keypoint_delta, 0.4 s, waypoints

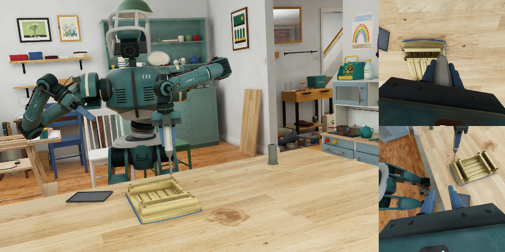R -403 153 1326, 70 71 8, 20 -8 -98, 32. L -102 267 1271, 0 100 0, 99 0 12, 30. Base. Camera 447, -1 16 99, 100 8 0

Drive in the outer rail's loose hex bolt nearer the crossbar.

R500500500 L500509501471501497529501504 B500500500
